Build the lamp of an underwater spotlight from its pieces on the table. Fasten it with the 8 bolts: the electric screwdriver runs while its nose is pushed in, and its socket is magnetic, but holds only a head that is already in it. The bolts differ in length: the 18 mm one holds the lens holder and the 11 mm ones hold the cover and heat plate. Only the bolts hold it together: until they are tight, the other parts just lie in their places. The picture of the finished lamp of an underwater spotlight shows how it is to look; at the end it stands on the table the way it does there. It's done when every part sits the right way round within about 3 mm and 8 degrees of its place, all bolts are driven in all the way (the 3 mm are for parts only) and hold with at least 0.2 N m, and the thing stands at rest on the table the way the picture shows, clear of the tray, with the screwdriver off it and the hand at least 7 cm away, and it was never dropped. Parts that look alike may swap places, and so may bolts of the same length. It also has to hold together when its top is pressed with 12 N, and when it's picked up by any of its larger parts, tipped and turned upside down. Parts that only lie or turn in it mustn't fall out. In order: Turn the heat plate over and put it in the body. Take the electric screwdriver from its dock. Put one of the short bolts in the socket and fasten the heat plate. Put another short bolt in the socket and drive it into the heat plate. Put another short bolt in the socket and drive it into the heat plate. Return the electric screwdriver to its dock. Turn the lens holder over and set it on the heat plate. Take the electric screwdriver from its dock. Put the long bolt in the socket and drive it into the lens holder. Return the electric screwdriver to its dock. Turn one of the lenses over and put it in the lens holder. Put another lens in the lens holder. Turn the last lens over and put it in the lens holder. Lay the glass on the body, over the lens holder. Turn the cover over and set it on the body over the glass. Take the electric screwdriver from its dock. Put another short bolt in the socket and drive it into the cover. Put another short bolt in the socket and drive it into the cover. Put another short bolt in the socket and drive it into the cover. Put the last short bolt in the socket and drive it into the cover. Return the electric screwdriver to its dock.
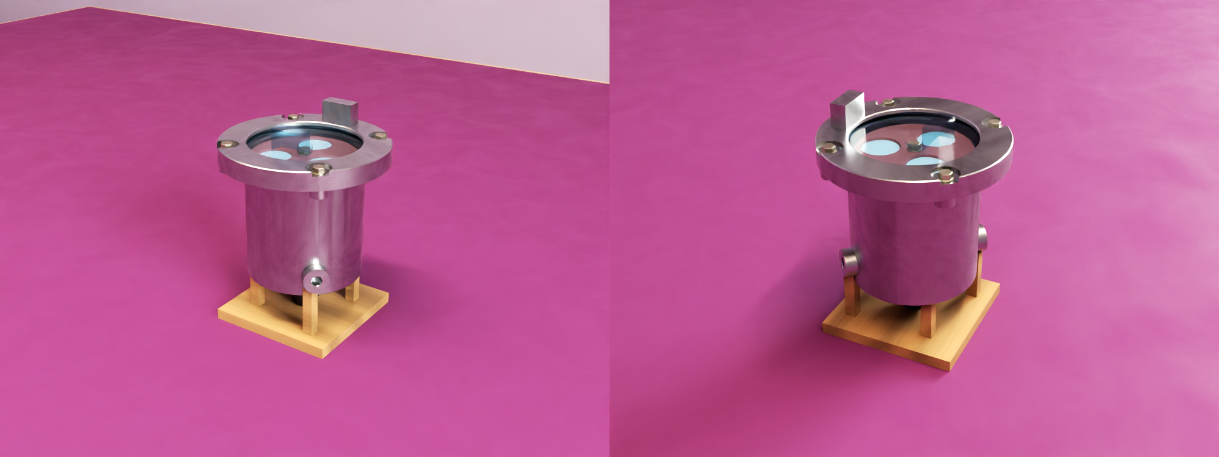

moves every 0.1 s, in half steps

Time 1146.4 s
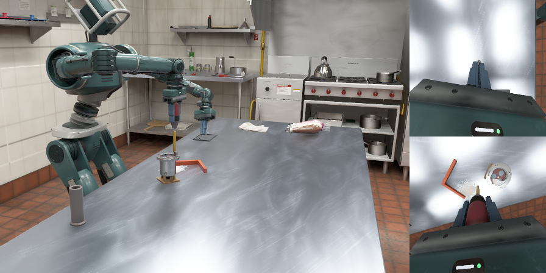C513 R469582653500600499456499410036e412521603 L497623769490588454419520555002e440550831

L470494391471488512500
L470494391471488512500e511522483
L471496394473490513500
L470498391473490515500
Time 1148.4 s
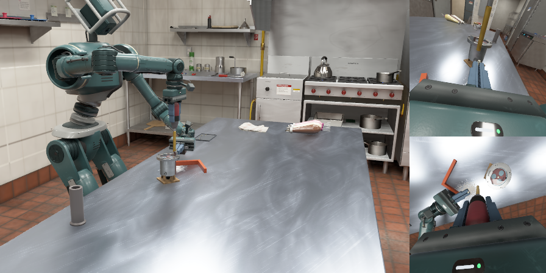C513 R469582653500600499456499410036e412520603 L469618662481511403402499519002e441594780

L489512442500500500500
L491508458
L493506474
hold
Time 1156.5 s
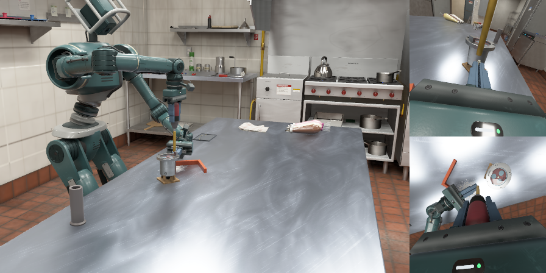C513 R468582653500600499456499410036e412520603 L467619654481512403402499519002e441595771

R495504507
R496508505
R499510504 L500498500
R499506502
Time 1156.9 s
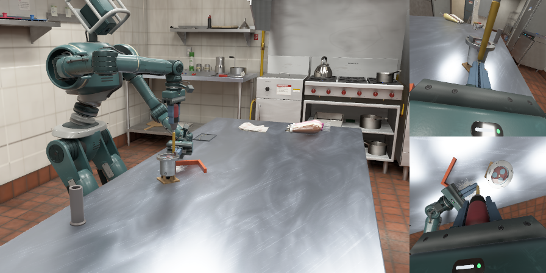C513 R468584655500600499456499410036e413521604 L467619654481511403402499519002e441595771

R500502500
R499502502
hold
hold
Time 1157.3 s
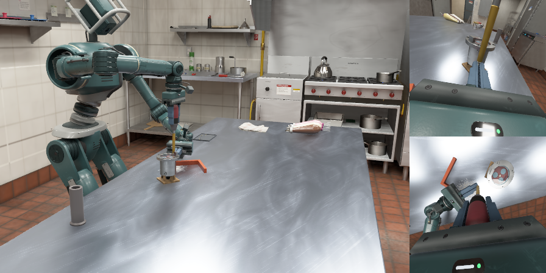C513 R468585655500600499456499410036e413522604 L467619654481512403402499519002e441595771

R501500498
R500500500
hold
R499500502
R499502502
hold
R500506500
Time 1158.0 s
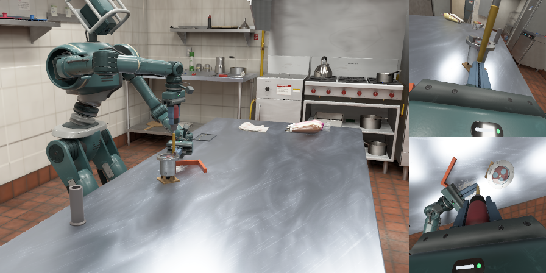C513 R468585655500600499456499410036e413522604 L467620654481512403402499519002e441595771

R499508502
R499510502
R499510502
R499510502
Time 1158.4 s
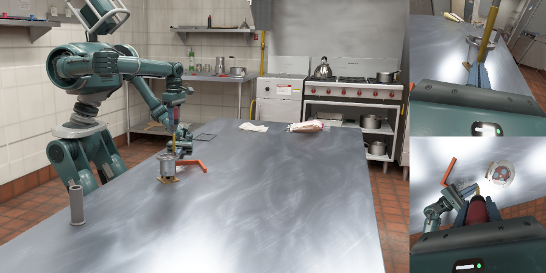C513 R468586655500600499456499410036e413522604 L467620654481512403402499519002e441595771

R500510500
R500512500
R500510500
R500512500
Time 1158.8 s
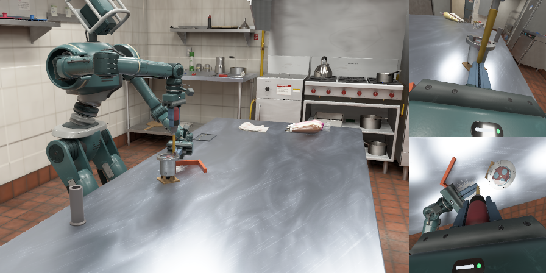C513 R468587655500600499456499410036e413523604 L467620654481512403402499519002e441595771

R500512500
R499512502 L500494500498500499505
R500498500500500500500 L500498500500500500500
hold
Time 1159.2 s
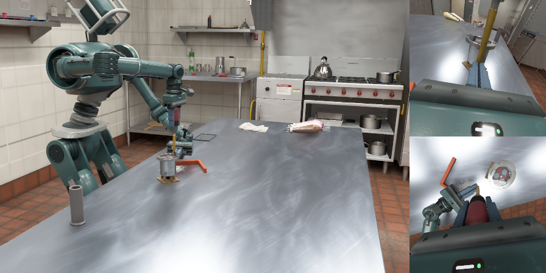C513 R468587655500600499456499410036e414523604 L467620654481513403402499519003e441595771

hold
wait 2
L500498500498500499505
hold
hold
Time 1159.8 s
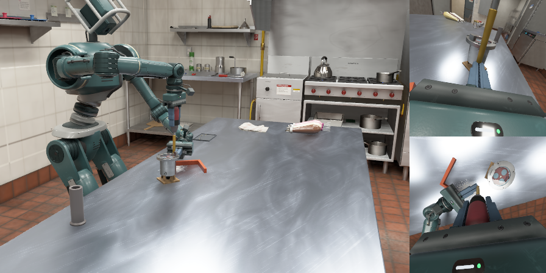C513 R468586655500600499456499410036e414523604 L467620654481513403402499519002e441595771

hold
hold
hold
hold
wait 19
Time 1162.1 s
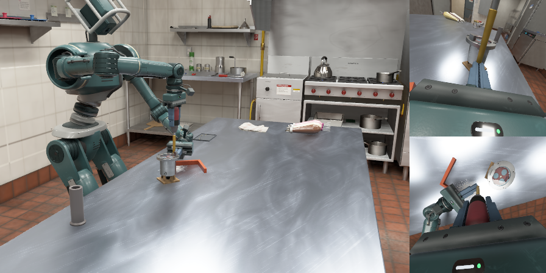C513 R468587655500600499456499410036e413523604 L467620654481513403402499519002e441595771

hold
hold
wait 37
L500498500500500500515
R497502501 L500498500500500500512
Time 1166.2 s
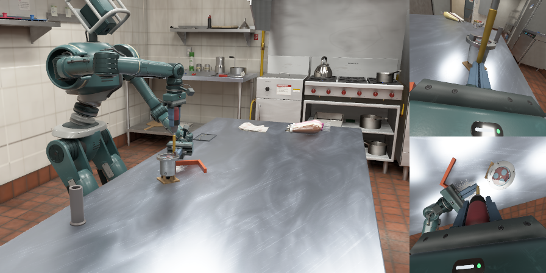C513 R468587655500600499456499410036e413523604 L467620654481513403402499519004e441595771

hold
R497502503502500501500
hold
hold
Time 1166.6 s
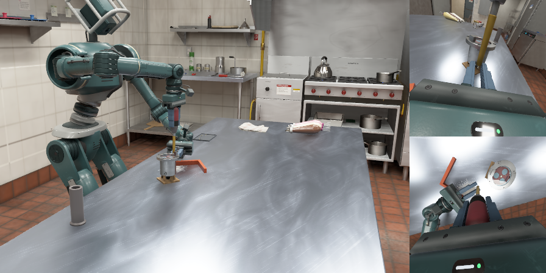C513 R468587655500600499456499410036e413523604 L467620654481513403402499519014e442595771

hold
R500484500
R500468500 L499502502500500500506
R502444494 L499502497
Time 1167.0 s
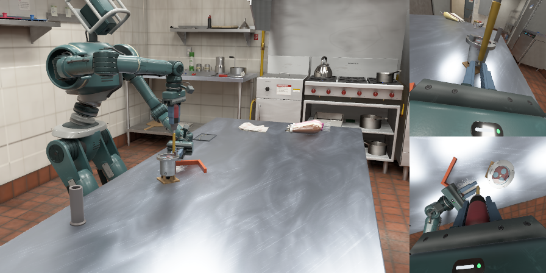C513 R468583655500600499456499410036e413522604 L467620654481513403402499519018e441595771

R505426483 L499500493502500501520
R510434459 L497498486506500500500
R513460436 L495498481509500499519
R515484420498500499500 L494500476510500497500
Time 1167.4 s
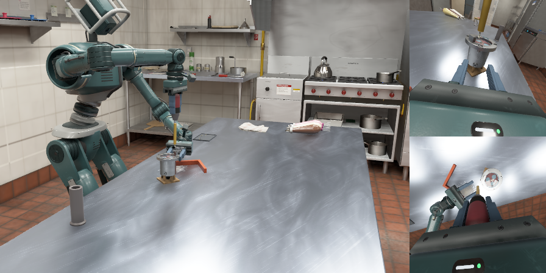C513 R470572645500600499456499410036e410517602 L466620651481517403402499519047e443594770

R516494416 L494498476510500497519
R513502430 L494496476510500497500
R507510449 L494496476510500497520
R505516472 L493498475510500497500
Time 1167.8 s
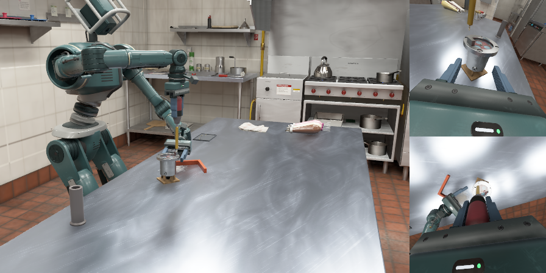C513 R472573632500600499456499410036e405519598 L465619646481524405402499519074e447590767

R502520490 L494498476510500497514
R500516500 L493500474509500499500
R499506502501500498500 L493504469507500499500
L489510457504500500500
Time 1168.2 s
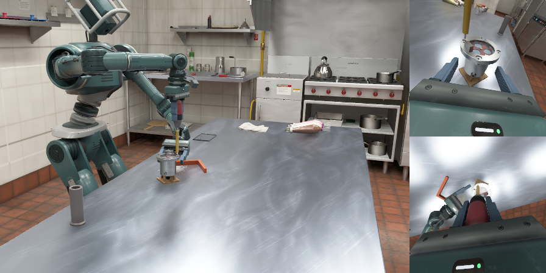C513 R473576631501600499456499410036e405520597 L464620639481530406402499519084e451587762

L488514448
L490516451
L493512463
L496508479
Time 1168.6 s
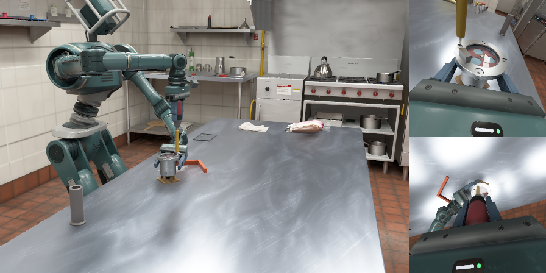C513 R472576631501600499456499410036e405521597 L462623630481530407402499520084e448587751

hold
hold
L502500501500500500460
L500500500500500500460
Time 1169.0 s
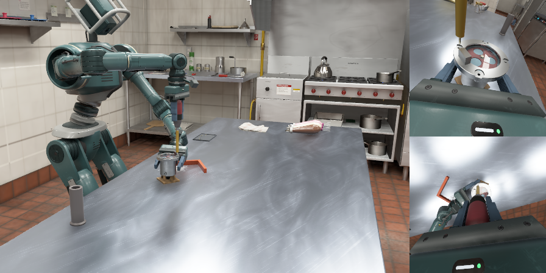C513 R473576631501600499456499410036e405521597 L462623630481530407402499519082e447587749

L500498500500500500460
L500498500500500500460
L500500500500500500460
L500500500500500500490
L500500500500500500490
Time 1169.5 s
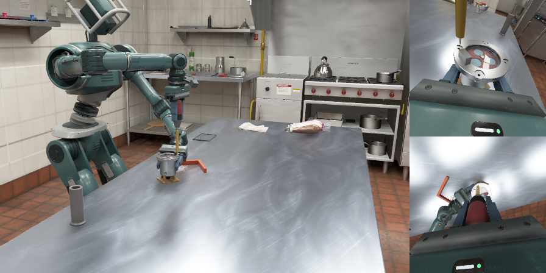C513 R473576631501600499456499410036e405520597 L462623630481530407402499519063e447587749

L500500500500500500490
hold
hold
hold
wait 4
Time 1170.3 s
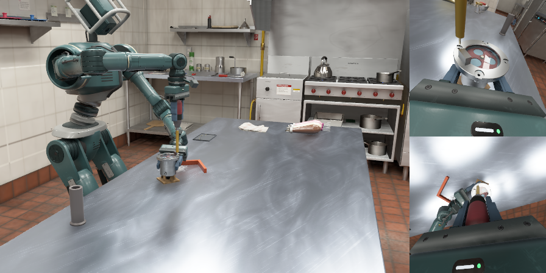C513 R472576631501600499456499410036e405521597 L462623630481530407402499519063e447587749

hold
hold
hold
hold
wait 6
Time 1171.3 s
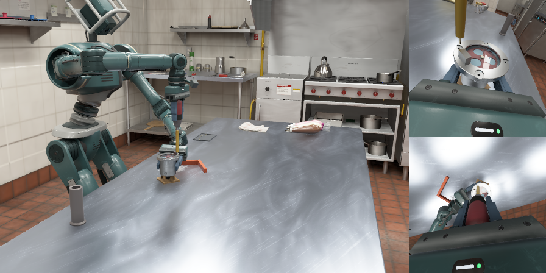C513 R472576631501600499456499410036e405521597 L462623630481530407402499519063e447587749

hold
hold
hold
hold
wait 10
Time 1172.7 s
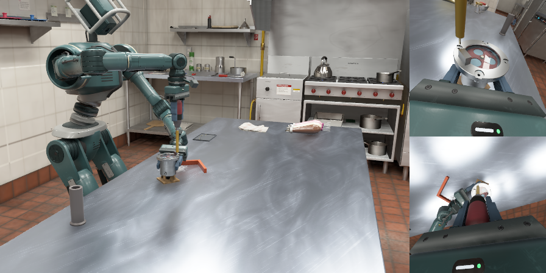C513 R472576631501600499456499410036e405521597 L462623630481530407402499519063e447587749

hold
hold
hold
hold
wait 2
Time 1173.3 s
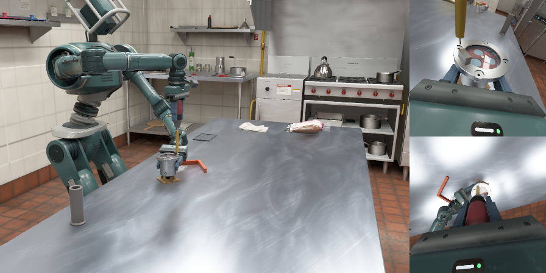C513 R472576631501600499456499410036e405521597 L462623630481530407402499519063e447587749

hold
hold
hold
hold
hold
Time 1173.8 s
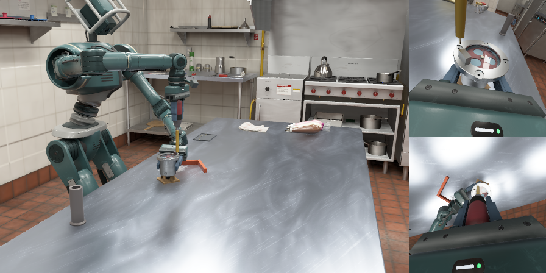C513 R472576631501600499456499410036e405521597 L462623630481530407402499519063e447587749

hold
hold
hold
hold
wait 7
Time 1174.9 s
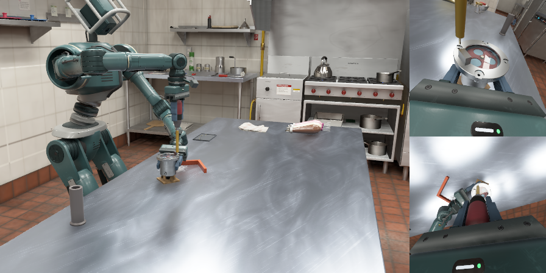C513 R472576631501600499456499410036e405521597 L462623630481530407402499519063e447587749

hold
hold
hold
hold
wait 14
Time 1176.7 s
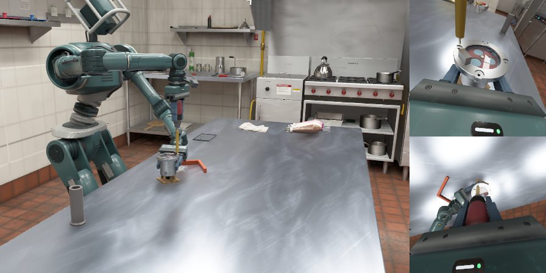C513 R472576631501600499456499410036e405521597 L462623630481530407402499519063e447587749

hold
hold
hold
hold
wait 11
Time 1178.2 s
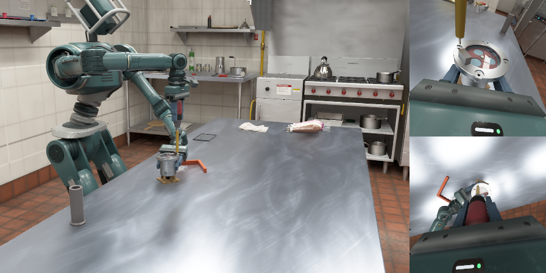C513 R473576631501600499456499410036e405521597 L462623630481530407402499519063e447587749

hold
hold
hold
hold
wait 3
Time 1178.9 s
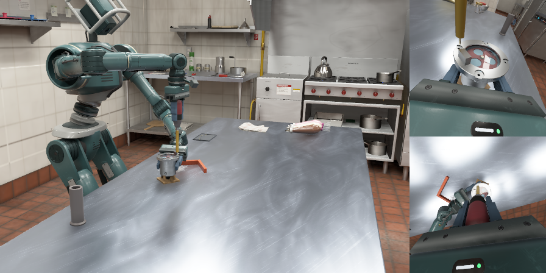C513 R473576631501600499456499410036e405521597 L462623630481530407402499519063e447587749

hold
hold
hold
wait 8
R501500498
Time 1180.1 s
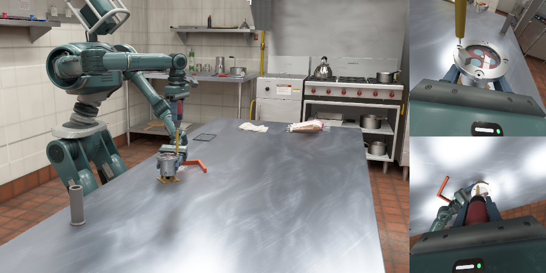C513 R473576631501600499456499410036e405521597 L462623630481530407402499519063e447587749

R503504499
R503508499
R500508500
R500504500
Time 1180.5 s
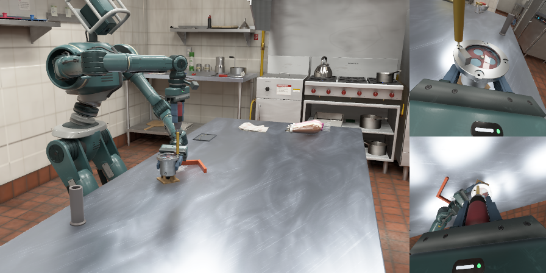C513 R473578631501600499456499410036e405521597 L462623630481530407402499519063e447587749

R500502500
hold
R500500500
R500500500
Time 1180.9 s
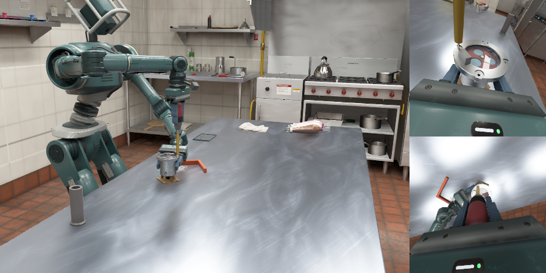C513 R473578631501600499456499410036e405522597 L462623630481530407402499519063e447587749

R498502499
R498502499
R500502500
R500502500
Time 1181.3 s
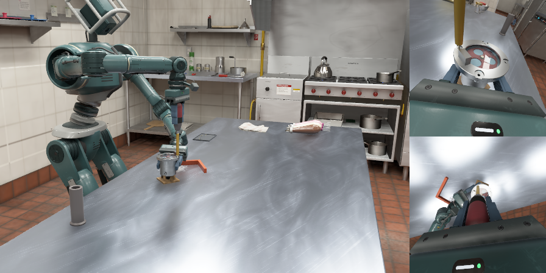C513 R473579631501600499456499410036e405522597 L462623630481530407402499519063e447587749

R500502500
R500504500
hold
R500504500e501494503
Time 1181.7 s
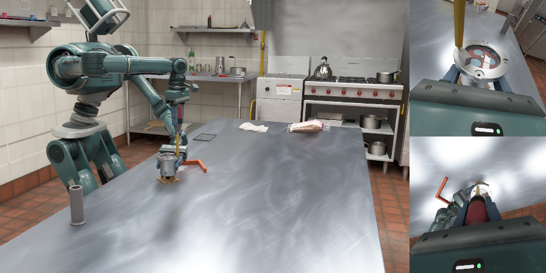C513 R473580631501600499456499410036e405522597 L462623630481530407402499519063e447587749

R500498500e500500500
hold
hold
hold
hold
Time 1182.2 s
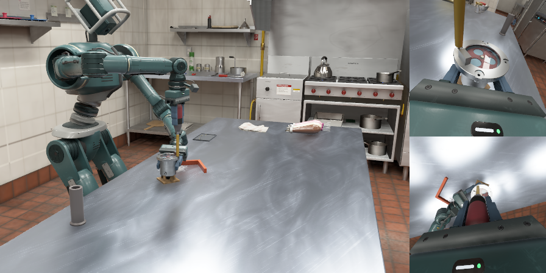C513 R473580631501600499456499410036e405522597 L462623630481530407402499519063e447587749

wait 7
R500500500
R500506500
R500510500
R500514500
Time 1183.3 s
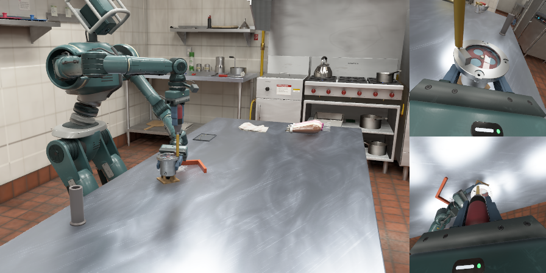C513 R473580631501600499456499410036e405523597 L462623630481530407402499519063e447587749

R500514500
hold
R500512500
hold
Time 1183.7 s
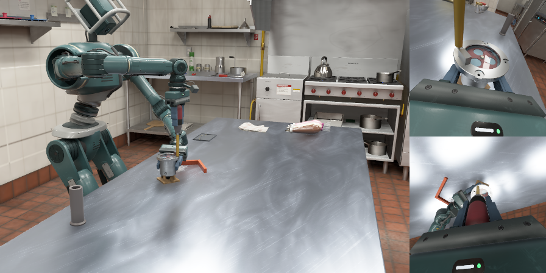C513 R473581631501600499456499410036e405523597 L462623630481530407402499519063e447587749

R500512500
R500514500
hold
hold
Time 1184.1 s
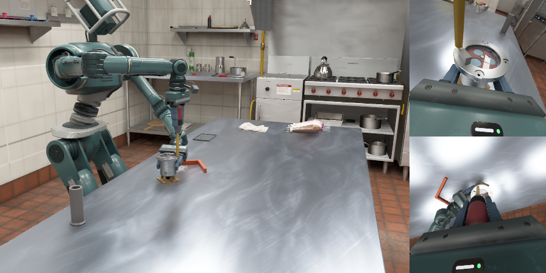C513 R473581631501600499456499410036e405523597 L462623630481530407402499519063e447587749

hold
R500514500
hold
hold
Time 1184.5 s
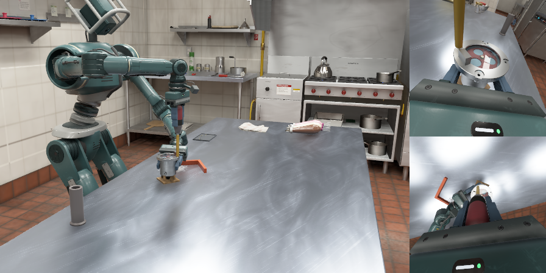C513 R473581631501600499456499410036e405523597 L462623630481530407402499519063e447587749

R500514500
hold
R500514500
hold
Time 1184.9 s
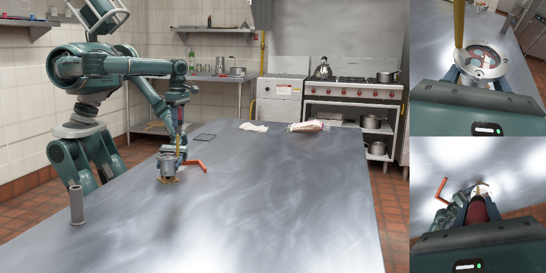C513 R473582631501600499456499410036e406523597 L462623630481530407402499519063e447587749

R500514500
hold
R500514500
hold
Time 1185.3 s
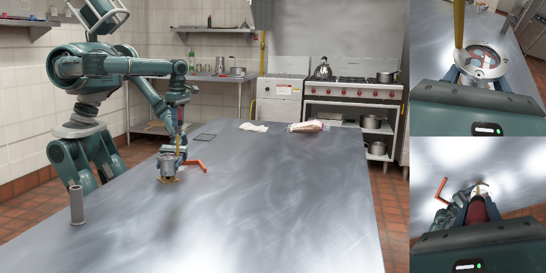C513 R473582631501600499456499410036e406523597 L462623630481530407402499519063e447587749

R500514500
hold
R500514500
hold
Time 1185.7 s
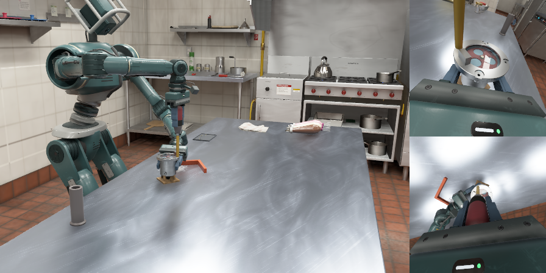C513 R473582631501600499456499410036e406523597 L462623630481530407402499519063e447587749

R500514500
hold
R500514500
hold
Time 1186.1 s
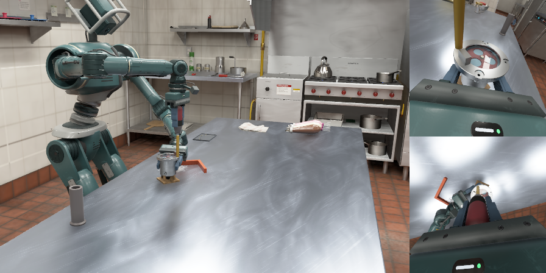C513 R473582631501600499456499410036e406523597 L462623630481530407402500519063e447587749

R500514500
hold
R500514500
hold
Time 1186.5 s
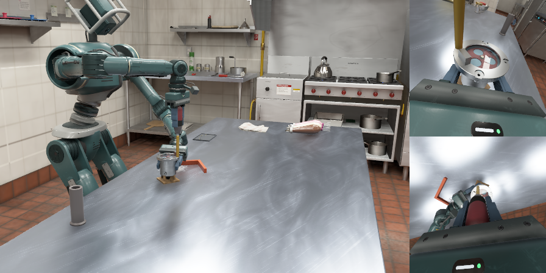C513 R473582631501600499456499410036e406523597 L462623630481530407402500519063e447587749

R500514500
hold
hold
hold
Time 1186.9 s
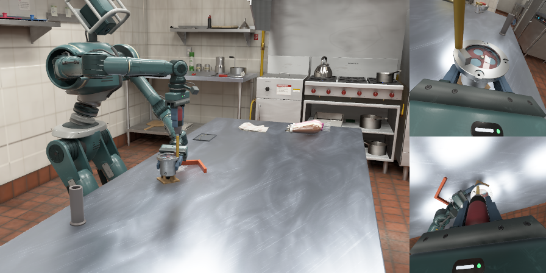C513 R473582631501600499456499410036e406523597 L462623630481530407402500519063e447587749

hold
Re499586497
Le500500500
Re496546499
